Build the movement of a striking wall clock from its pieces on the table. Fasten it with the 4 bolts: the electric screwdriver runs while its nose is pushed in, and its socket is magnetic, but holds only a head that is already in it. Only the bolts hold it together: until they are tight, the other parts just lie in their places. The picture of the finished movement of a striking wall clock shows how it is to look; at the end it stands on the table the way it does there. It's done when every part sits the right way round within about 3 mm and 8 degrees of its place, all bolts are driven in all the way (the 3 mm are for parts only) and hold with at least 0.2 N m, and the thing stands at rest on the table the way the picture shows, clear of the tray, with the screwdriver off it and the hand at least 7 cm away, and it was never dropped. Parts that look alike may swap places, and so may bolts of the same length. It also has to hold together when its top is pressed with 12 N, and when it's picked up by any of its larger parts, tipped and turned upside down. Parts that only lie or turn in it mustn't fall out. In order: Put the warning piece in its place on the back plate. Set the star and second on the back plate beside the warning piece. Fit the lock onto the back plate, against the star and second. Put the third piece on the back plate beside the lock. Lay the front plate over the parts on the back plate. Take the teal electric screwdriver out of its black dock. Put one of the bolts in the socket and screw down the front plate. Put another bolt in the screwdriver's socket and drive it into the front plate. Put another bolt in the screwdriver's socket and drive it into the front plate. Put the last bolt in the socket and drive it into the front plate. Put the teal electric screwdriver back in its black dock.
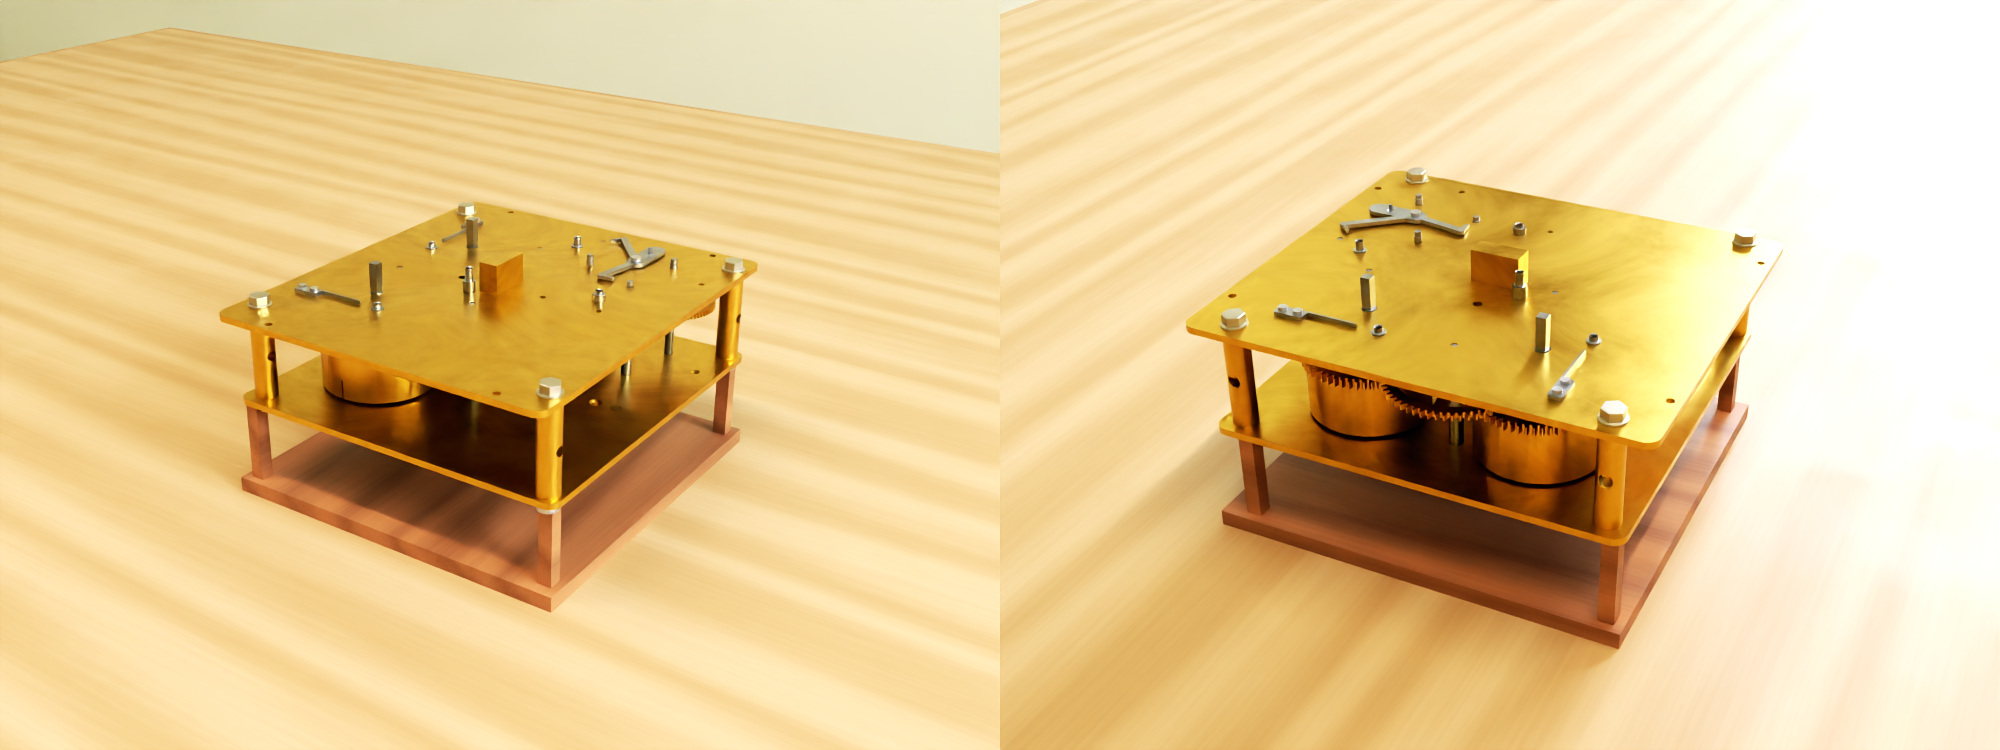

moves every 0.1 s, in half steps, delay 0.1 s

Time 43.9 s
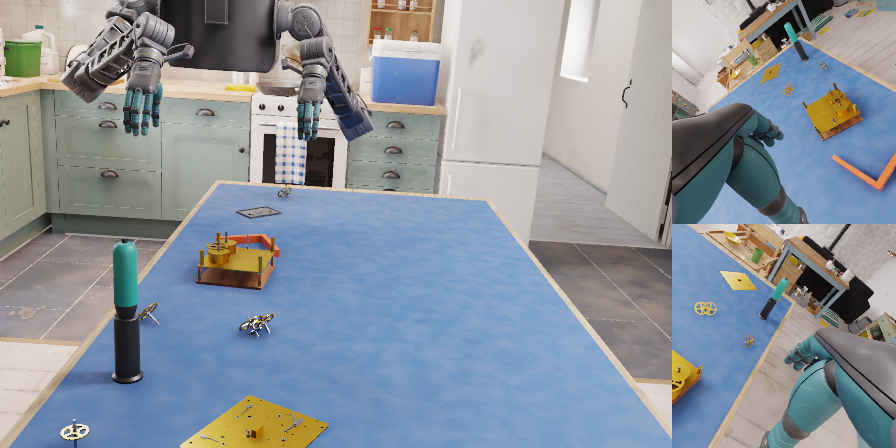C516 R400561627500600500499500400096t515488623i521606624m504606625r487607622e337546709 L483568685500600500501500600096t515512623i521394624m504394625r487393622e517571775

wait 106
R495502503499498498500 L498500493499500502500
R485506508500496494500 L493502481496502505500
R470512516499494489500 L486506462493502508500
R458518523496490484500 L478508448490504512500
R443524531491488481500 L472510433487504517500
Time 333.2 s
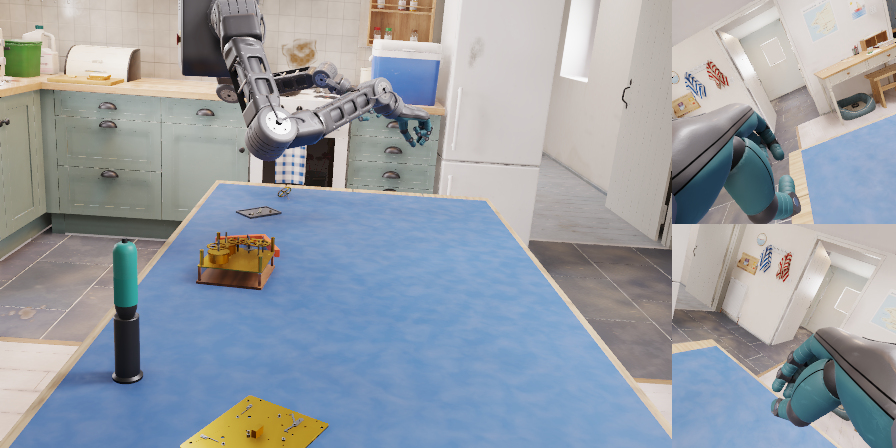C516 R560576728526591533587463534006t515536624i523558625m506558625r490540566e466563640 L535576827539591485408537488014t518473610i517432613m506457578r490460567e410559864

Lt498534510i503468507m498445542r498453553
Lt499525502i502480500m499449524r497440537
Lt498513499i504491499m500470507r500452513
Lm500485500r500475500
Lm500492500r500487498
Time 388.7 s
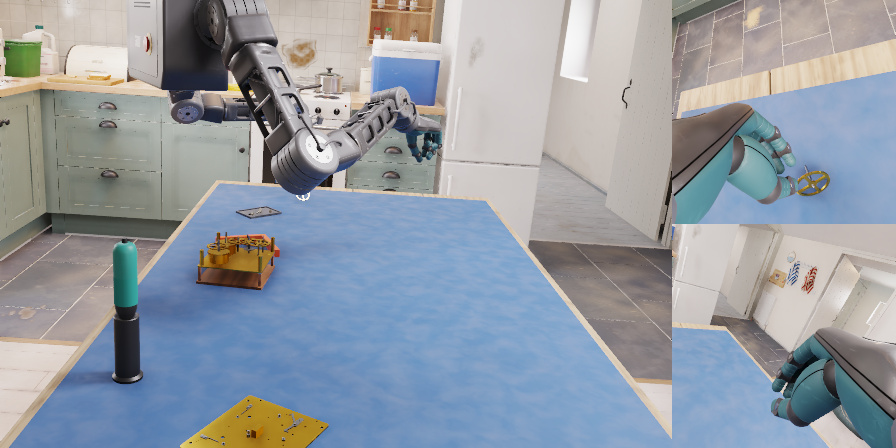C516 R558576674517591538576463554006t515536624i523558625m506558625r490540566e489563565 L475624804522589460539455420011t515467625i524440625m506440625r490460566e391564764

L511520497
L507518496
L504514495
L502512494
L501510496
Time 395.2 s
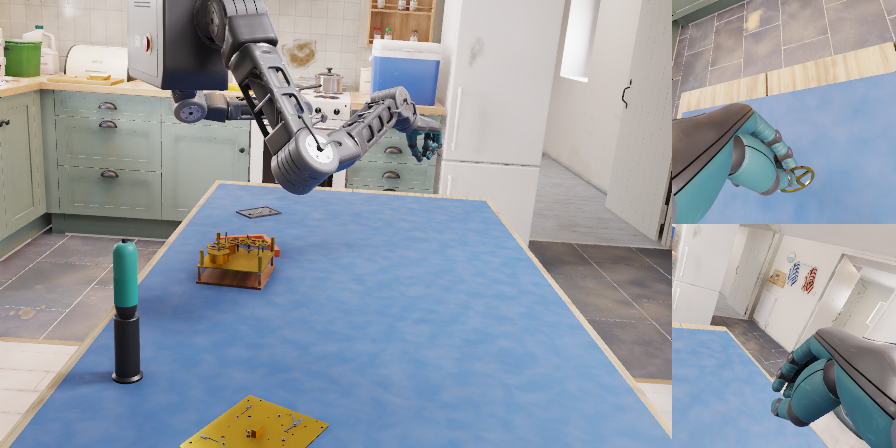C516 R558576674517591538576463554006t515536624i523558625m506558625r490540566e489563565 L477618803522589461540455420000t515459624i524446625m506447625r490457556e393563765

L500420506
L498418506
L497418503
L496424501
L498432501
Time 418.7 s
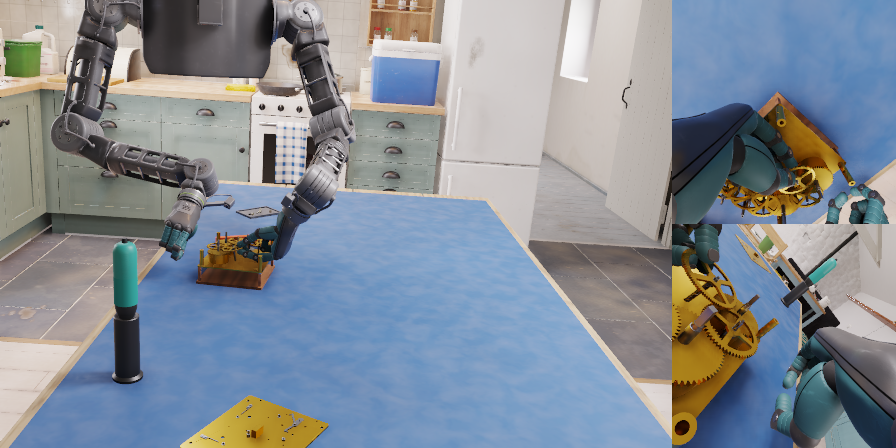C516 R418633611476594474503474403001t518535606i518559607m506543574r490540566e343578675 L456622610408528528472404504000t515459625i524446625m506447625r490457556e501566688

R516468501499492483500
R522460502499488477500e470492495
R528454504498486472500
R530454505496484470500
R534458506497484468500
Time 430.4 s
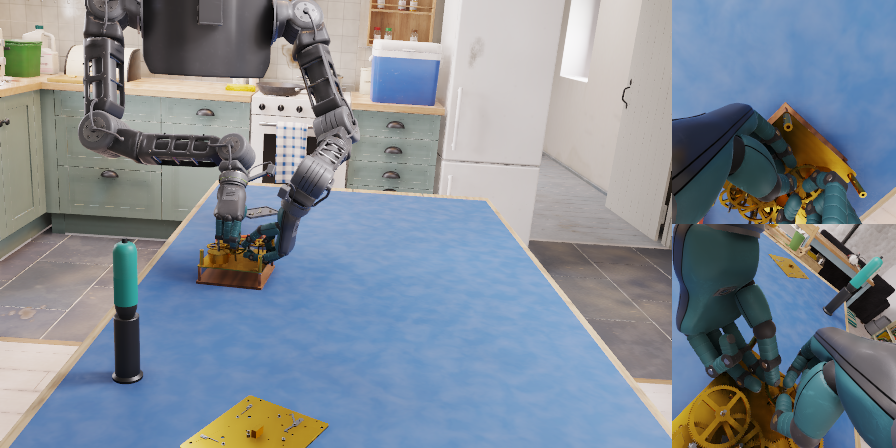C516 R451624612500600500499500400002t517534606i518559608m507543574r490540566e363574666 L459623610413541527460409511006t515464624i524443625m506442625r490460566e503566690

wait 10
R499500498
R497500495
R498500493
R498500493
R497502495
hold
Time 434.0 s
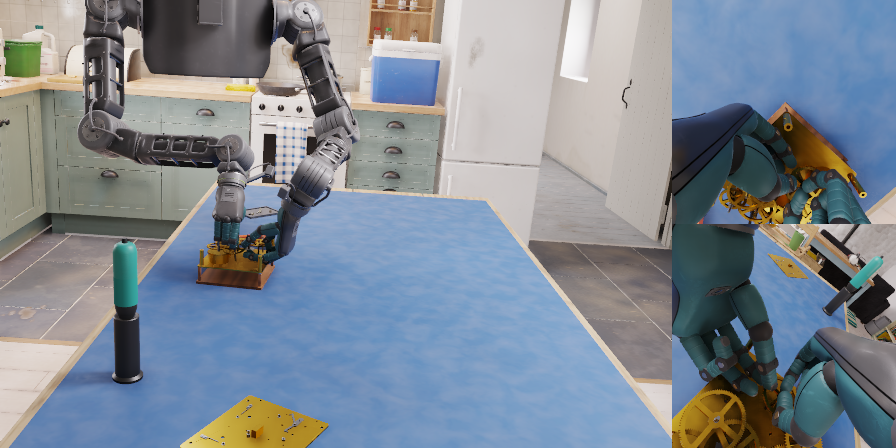C516 R450624610500600500499500400000t517538606i519551607m507543573r490540565e363574665 L459623610413541527460409511006t515464624i524443625m506442625r490460566e503566690

Rm500500497r500500497
Rm500500497r500500497
Rm500500497
Rm500500497r500500497
Rm500500497
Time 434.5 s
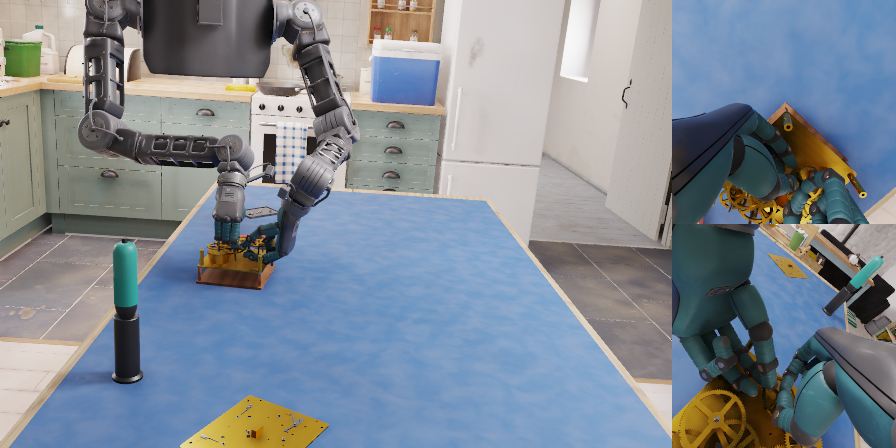C516 R450624610500600500499500400000t518538606i520551607m507543568r490540561e363574665 L459623610413541527460409511006t515464624i524443625m506442625r490460566e503566690

Rr500501498
Rm500501498
R499502502
R501502502r500501499
R501500502
R501500502
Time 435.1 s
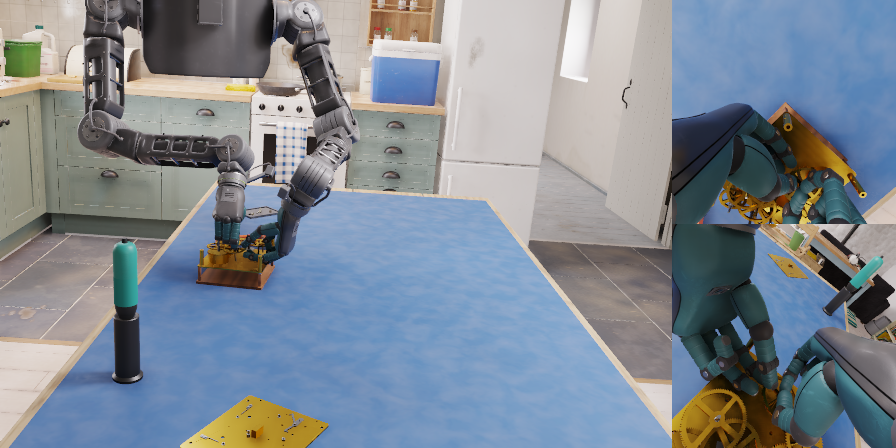C516 R450624610500600500499500400000t518538606i520551607m507544565r490542558e363574665 L459623610413541527460409511006t515464624i524443625m506442625r490460566e503566690

R501500502
R503500503
R503500503
R503500503
hold
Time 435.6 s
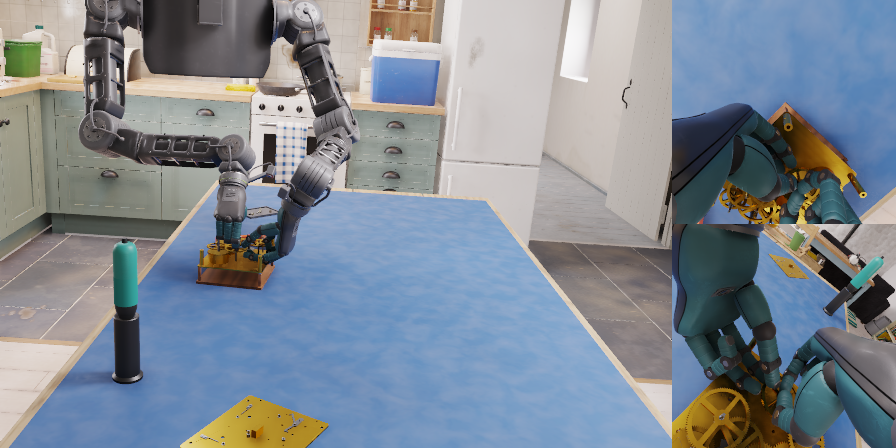C516 R451624611500600500499500400000t518538606i520551607m507544565r490542557e364574665 L459623610413541527460409511006t515464624i524443625m506442625r490460566e503566690

hold
hold
hold
hold
Lt501500500
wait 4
Lt501501500
R498500501
hold
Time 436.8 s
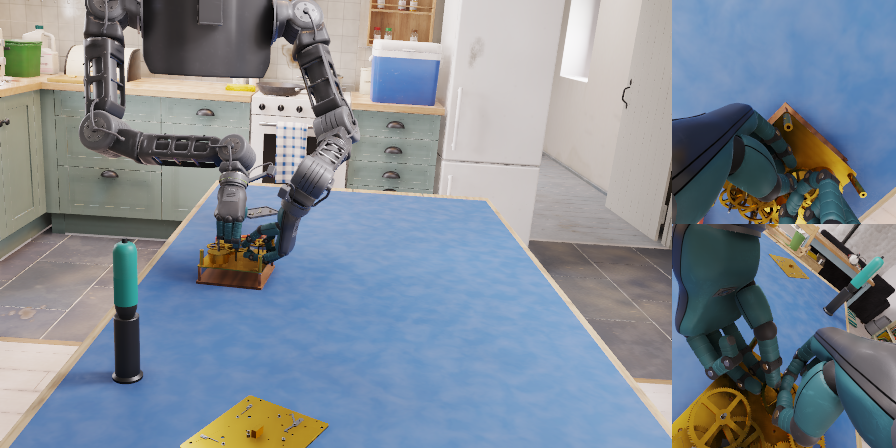C516 R451624611500600500499500400000t518538606i520551607m507544565r490542557e364574665 L459623610413541527460409511006t515464624i524443625m506442625r490460566e504566690

hold
Lt499500500
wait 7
Rt500502499i500498499
Rt500501500i500499500
Rt500498500i500502500
Rt500499500i500505500m500500501r500500501
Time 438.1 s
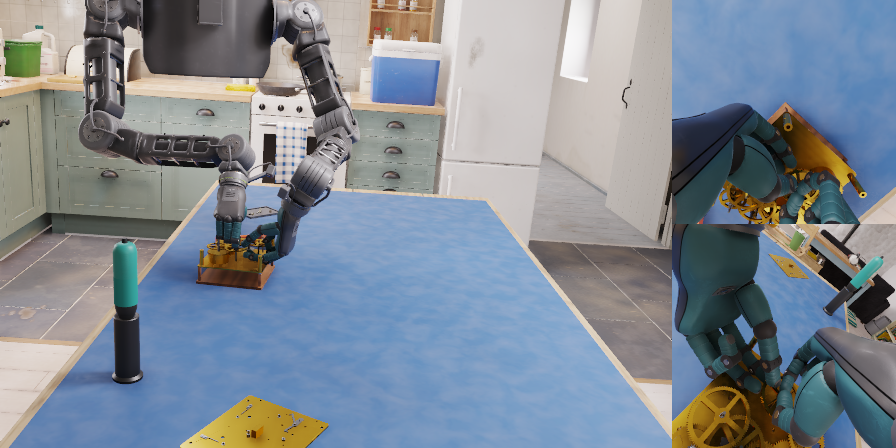C516 R451624611500600500499500400000t518538606i520551607m507544565r490542557e363574666 L459623610413541527460409511007t515464624i524443625m506442625r490460566e503566690

Ri499505500m500499505r500499504
Rm500500506r500499505
Rm500500506r500499506
Rm500500504r500499505
Rm499500503
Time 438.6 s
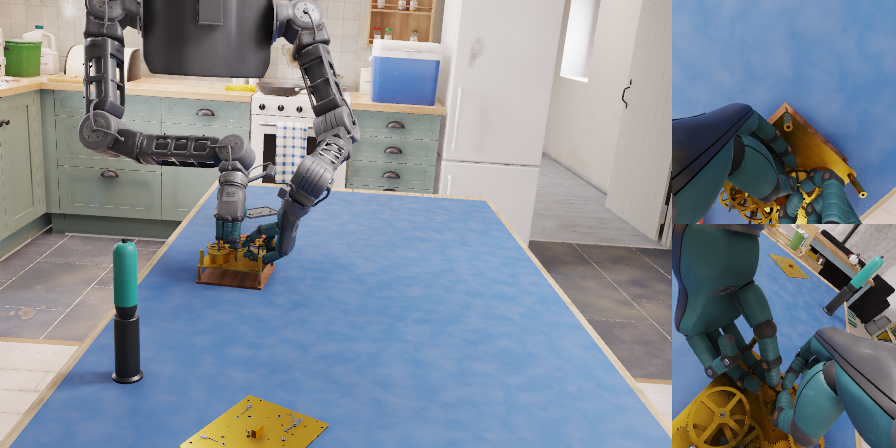C516 R451624611500600500499500400000t518537606i519556608m507544571r490541563e363574666 L459623610413541527460409511007t515464624i524443625m506442625r490460566e503566690

hold
Rt500498500i499503500
Rm500500501
Rt500498501
hold
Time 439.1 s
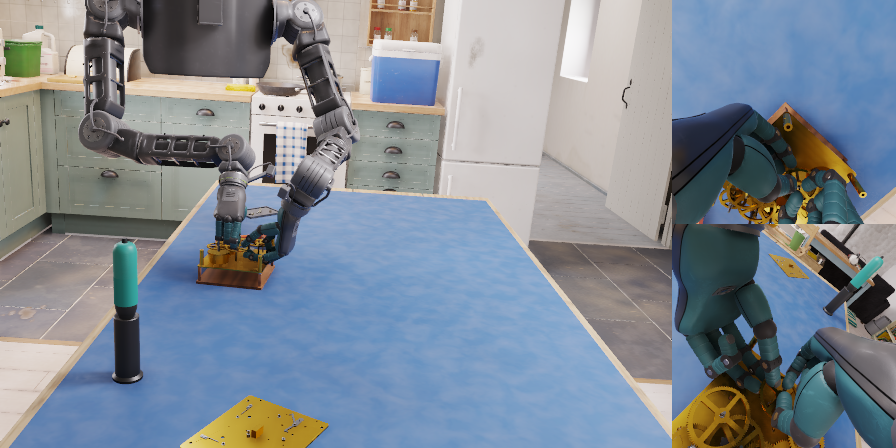C516 R451624611500600500499500400000t518536606i518558608m506544574r490540566e363574666 L459623610413541527460409511007t515464624i524443625m506442625r490460566e503566690

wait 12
R500498500
R500496500 L504500499
R500492500 L509498497
R500486500 L516494494
R502472501 L528484492
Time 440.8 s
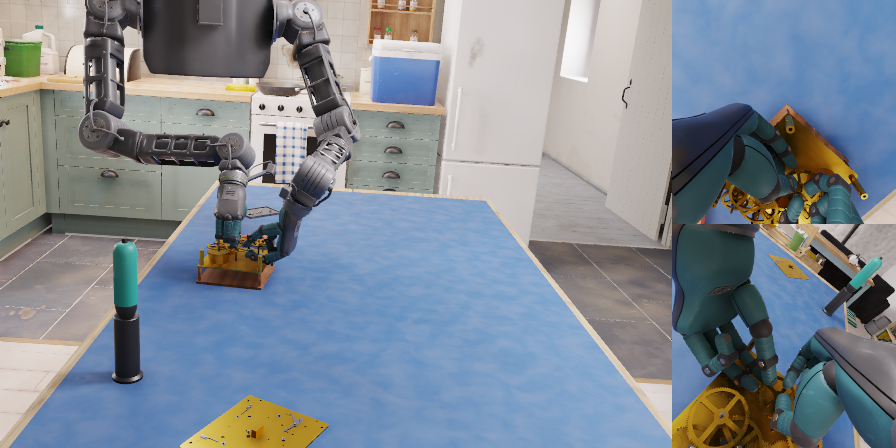C516 R451622612500600500499500400001t518535607i518559608m506544574r490540566e363574665 L460622610413541527460409511007t515464624i524443625m506442625r490460566e504565689

R502458501 L537476488
R502450501e500492485 L542468485
R500450500 L539468487
R498458499 L532474491
R500472500 L523482494
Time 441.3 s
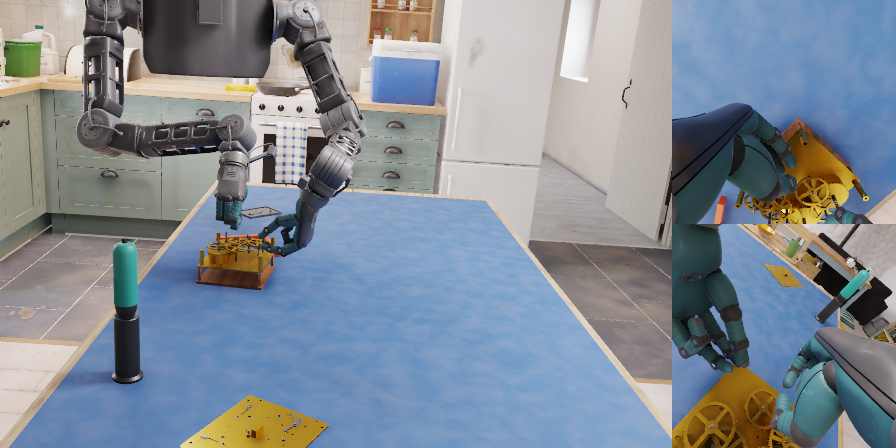C516 R451611612501600500499500400001t518535607i518559608m506544574r490540566e363573663 L469616607413541527460409511007t515464624i524443625m506442625r490460566e507563688

R500486500 L511492497
hold
R500498500
hold
hold
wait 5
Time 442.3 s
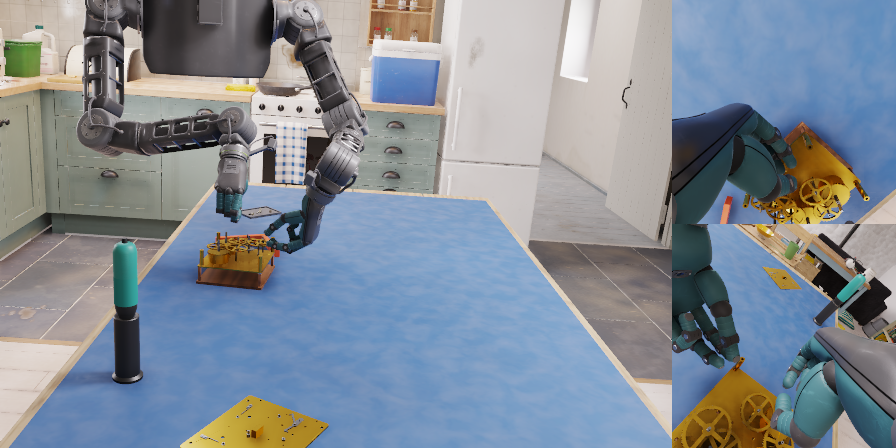C516 R451609612500600500499500400001t518535607i518559608m506544574r490540566e364573663 L472614606413541527460409511007t515464624i524443625m506442625r490460566e509561687

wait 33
L500498500
R500494500 L502488501498500499500
R500488500 L504476501496502499500
R499478498 L510462503494504498500
R495472496502498501500 L516452503488506498500
R488468492503496497500 L525446506482510497500
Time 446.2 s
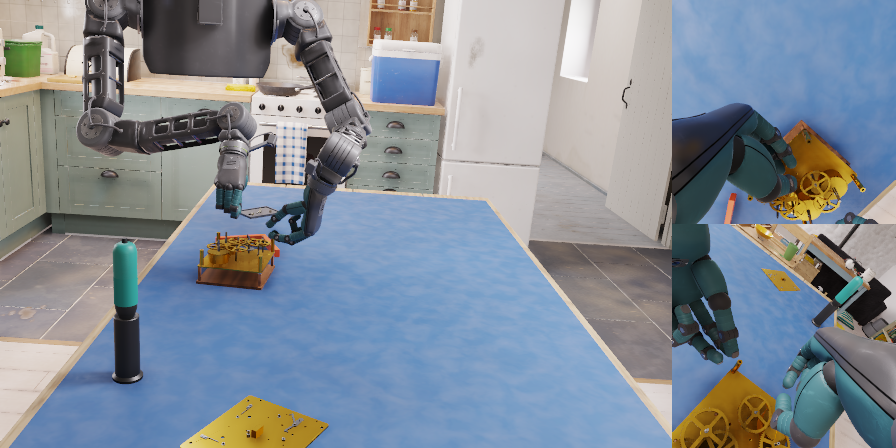C516 R451605611500600500500500400001t518535607i518559608m506544574r490540566e364572662 L473608606414543527460410515007t515464624i524443625m506442625r490460566e511561688

R479470487506494495500 L533446508476514497500
R468474482506492493500 L537450509470518495500
R463476477507490492500 L541456510468518495500
R457480475507490490500 L538460511468518495500
R456480474505490489500e445494490 L535462510469518493500
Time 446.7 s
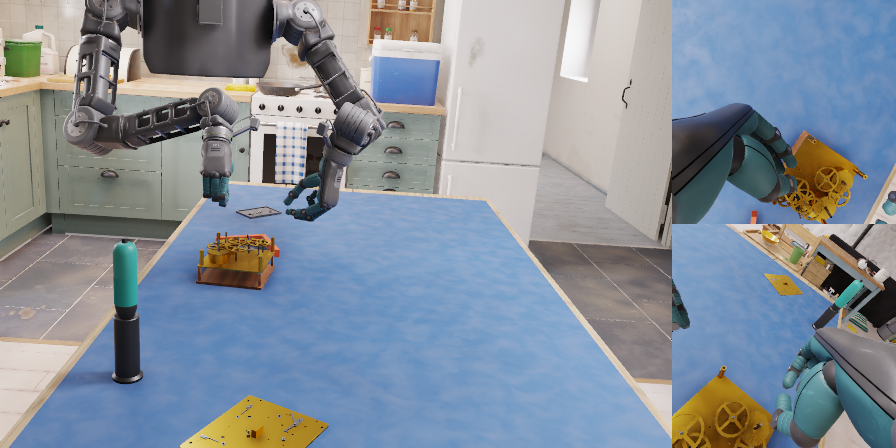C516 R444598607506600505507505400001t518535607i518559608m506544574r490540566e357572660 L482595609420554526460419542007t515464624i524443625m506442625r490460566e520560696

R456478474503490490500 L533466510469518493500
R456478472501490490500 L531466507467516490500e535488537
R458480473499490489500 L527468506467516490500
R457482475499490489500 L525470506468516488500
R455482476497492491500 L522474504470514489500
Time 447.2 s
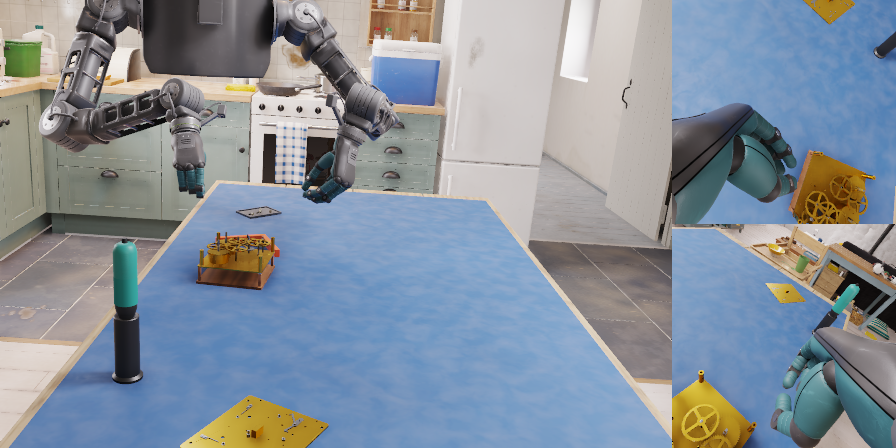C516 R433593600515599508516505402001t518535607i518559608m506544574r490540566e343570659 L491587610429567520462439570007t515464624i524443625m506442625r490460566e529558706

R457480477495492490500 L518474501469514486500
R457480477495492490500 L516476501469514485500
R457482477492492491500 L512478502469512485500
R457482477490492491500 L510480501469512485500
R458482479490492491500 L504480499470512483500
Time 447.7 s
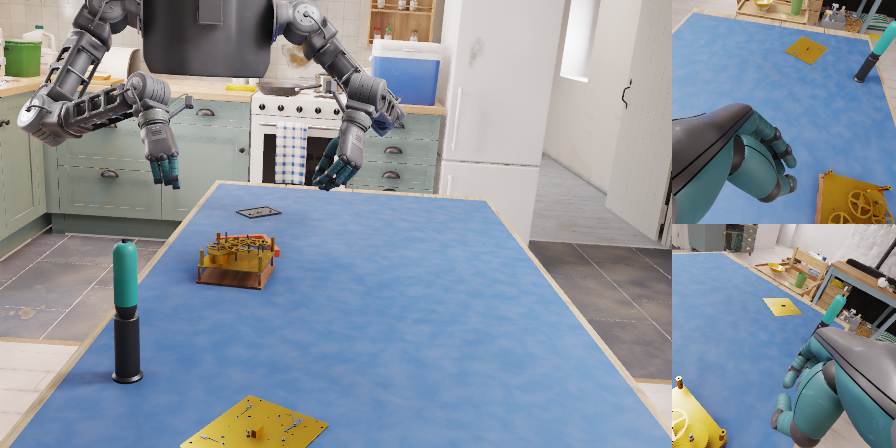C516 R422587594523597504524498403001t518535607i518559608m506544574r490540566e330567660 L496581610441580507466467588007t515464624i524443625m506442625r490460566e534556715

R458480479488494492500 L503482497470510481500
R458480479485494494500 L500484494470510481500
R458482479485494495500 L500488492471510479500
R457482477485494495500 L498488491471510477500
R459482475485496495500 L496490493471508477500
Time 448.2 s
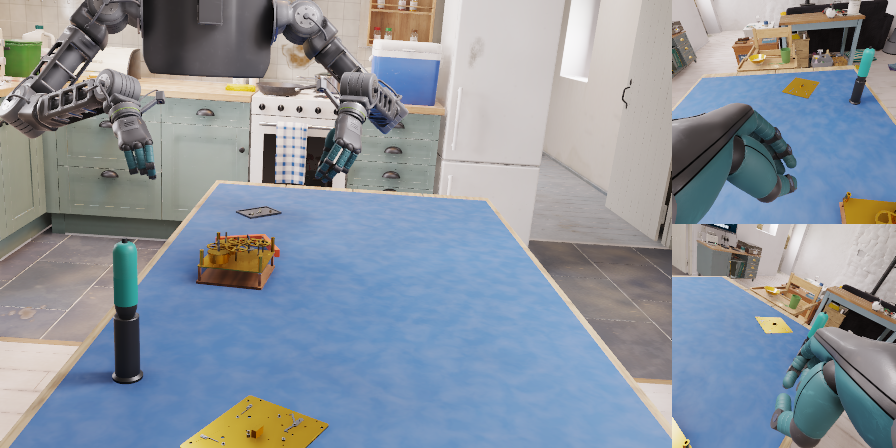C516 R411582588529596493530485406001t518535607i518559608m506544574r490540566e318563664 L497577608457590489472498596007t515464624i524443625m506442625r490460566e536555722

R461482476482496497500 L496492493471508477500
R463482478482496497500 L494496492474508476500
R462484480482496499500 L495498490474508476500
R467486484484498499500 L495502490478508477500
R474488488486498498500 L496502493481506480500
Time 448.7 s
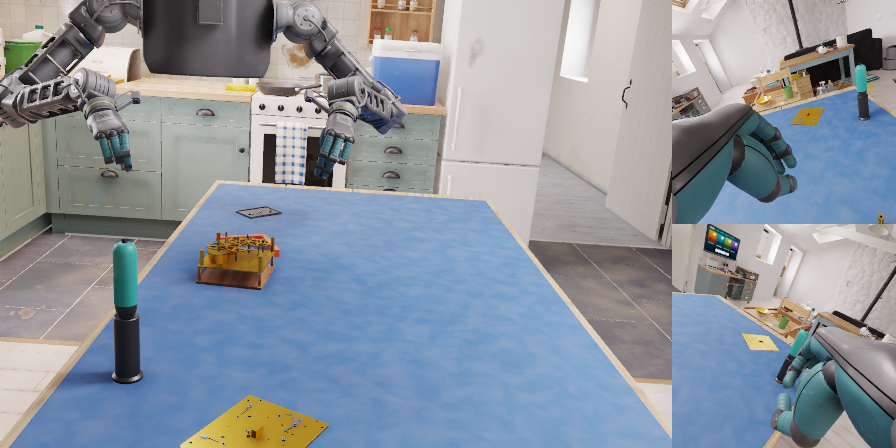C516 R401577581532593480532469411001t518535607i518559608m506544574r490540566e308558668 L496576605475592469482527595007t515464624i524443625m506442625r490460566e536556726

R482492490490498499500e479486506 L497502495486504485500
R485496494494498500500 L497502497490504491500
L498502499
hold
hold
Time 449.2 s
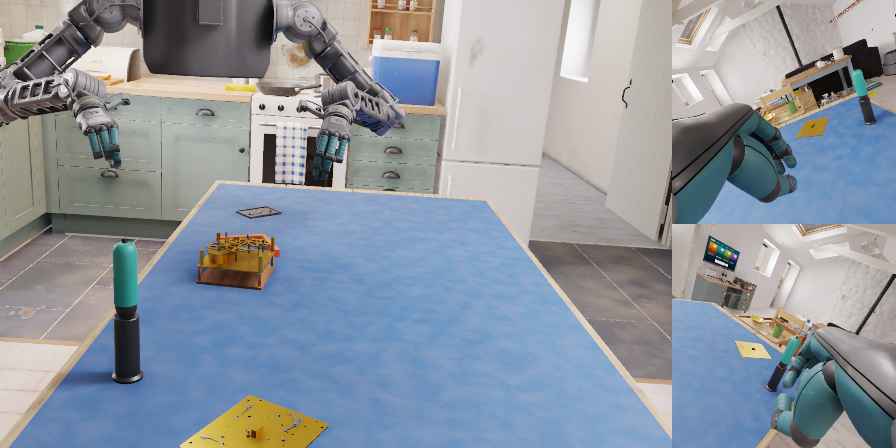C516 R397576579533591474533463413001t518535607i518559608m506544574r490540566e303555670 L496576604483591462488537592007t515464624i524443625m506442625r490460566e534558728

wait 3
B503500502
B509498506
B515496510
B521494514
R501498498 B526493517
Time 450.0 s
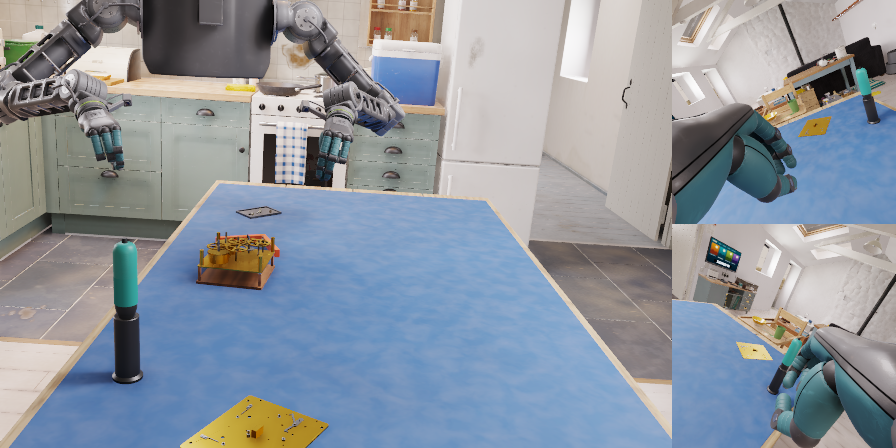C516 R399576576533591475535463414001t518535607i518559608m506544574r490540566e304555665 L498576602484591462486537592007t515464624i524443625m506442625r490460566e534558727

B531491521
B537489524
B542487528
B546484531
B550481534
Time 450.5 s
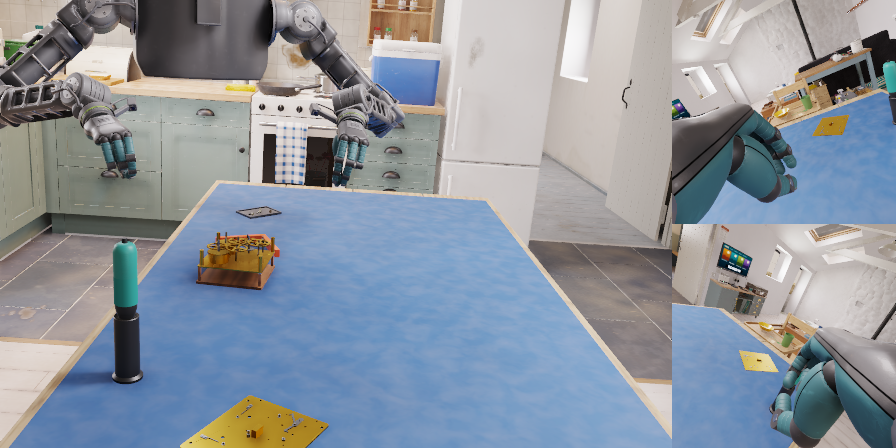C516 R411576557535591477541463417001t518535607i518559608m506544574r490540566e309555638 L507576591487591460479537591007t515464624i524443625m506442625r490460566e534558719

B554479536
B558476538
B560472540
B562469542
B563467544
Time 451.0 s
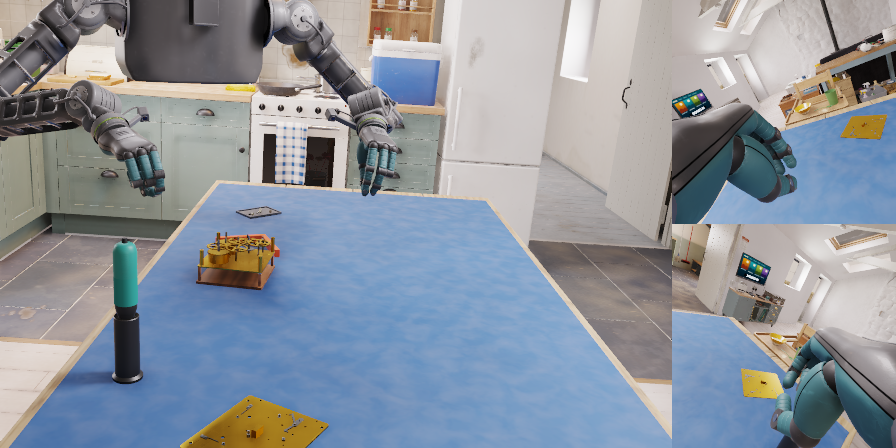C516 R431576527538591482552463423001t518535607i518559608m506544574r490540566e318555593 L521576574492591459467537587007t515464624i524443625m506442625r490460566e530558704

B564464545
B564461545
B563458546
B562456546
B560455546
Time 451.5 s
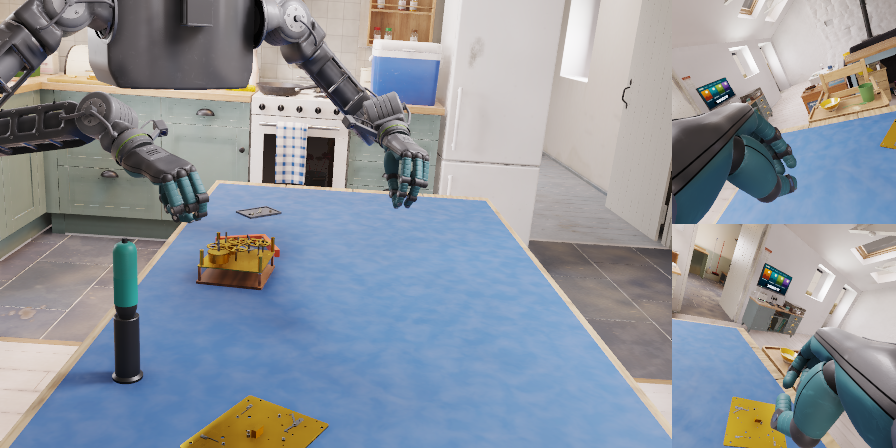C516 R454576493540591489564463433001t518535607i518559608m506544574r490540566e332555540 L536576554499591458453537580007t515464624i524443625m506442625r490460566e523558683

B557453545
B554452544
B551453542
B547453540
B542454539
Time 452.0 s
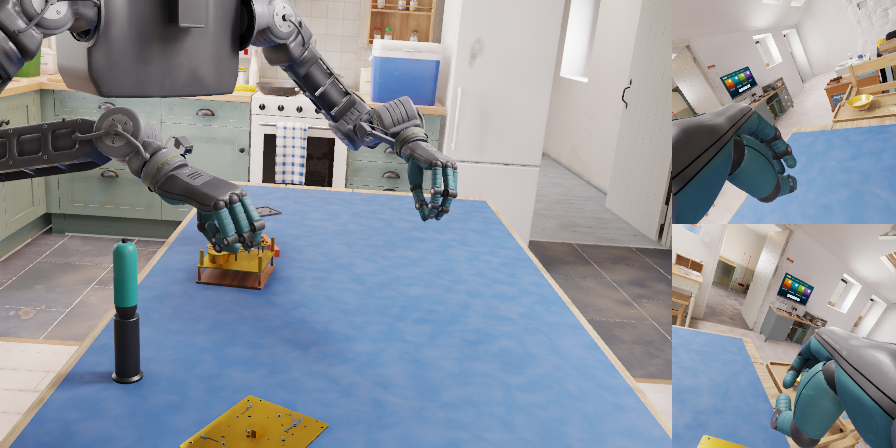C516 R476576463541591495574463444001t518535607i518559608m506544574r490540566e348555489 L547576536506591459441537572007t515464624i524443625m506442625r490460566e513558662

B539456537
L502500501 B535459534
B531461531
B527464528
B523468525
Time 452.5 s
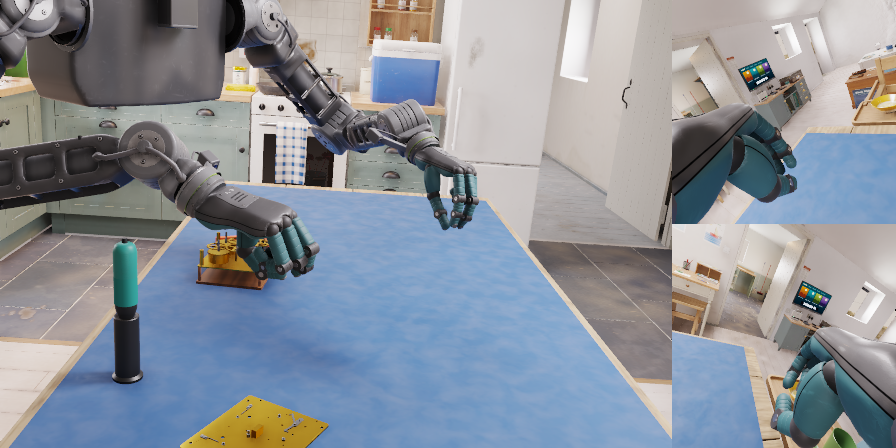C516 R494576441541591501582464455001t518535607i518559608m506544574r490540566e365555446 L553576523512591460431537563007t515464624i524443625m506442625r490460566e502558642

B519473522
B515477518
B512481514
B509486510
B505492507
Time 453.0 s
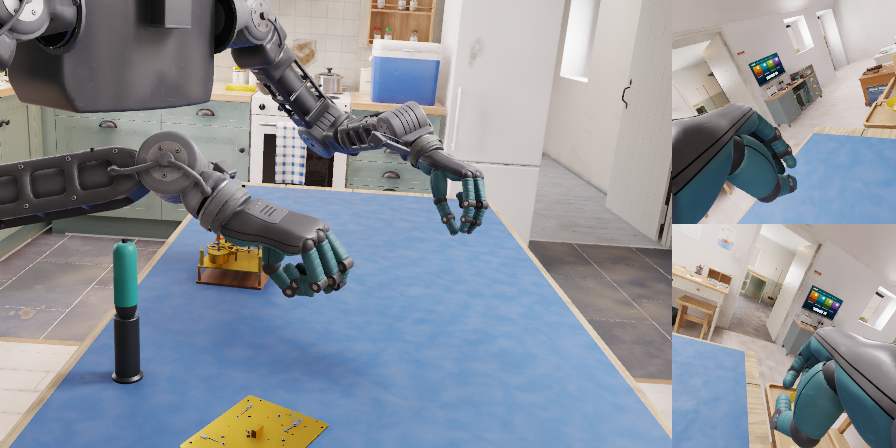C516 R501576432541591504584464461001t518535607i518559608m506544574r490540566e371555431 L555576518514591461427537558007t515464624i524443625m506442625r490460566e497558634

hold
hold
hold
hold
hold
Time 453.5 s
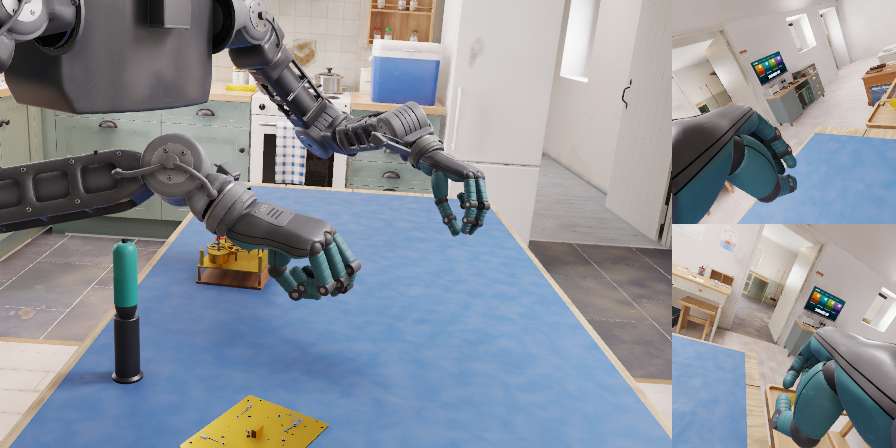C516 R503576431541591505585463462001t518535607i518559608m506544574r490540566e372555429 L556576518515591461427537557007t515464624i524443625m506442625r490460566e496558633

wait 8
R501504504501500502500
R502508509502498507500t500499500i500501500
R503516520502494515500
R504524530502492521500t500498500i500502500
R506534543504492528500t500499500
